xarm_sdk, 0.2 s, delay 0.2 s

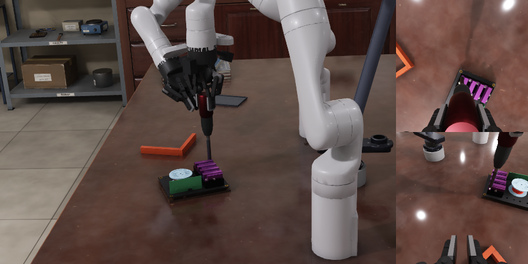R 421 -249 900, -49 54 -69, 74 67 0, 13. L 357 -44 977, 0 0 -100, -71 71 0, 37. Camera 175 1571 1524, 12 -92 -36, -99 -10 -7
right.set_servo_cartesian([420.8, -249.5, 899.9, -180.0, -46.5, 132.3])
right.set_gripper_position(129)
left.set_servo_cartesian([356.8, -43.6, 977.3, -179.8, -0.2, -135.0])
left.set_gripper_position(370)

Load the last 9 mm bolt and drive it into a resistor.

right.set_servo_cartesian([420.7, -249.5, 899.9, -179.9, -46.5, 132.3])
left.set_servo_cartesian([355.6, -42.4, 976.3, -180.0, -0.1, -134.9])
left.set_gripper_position(0)
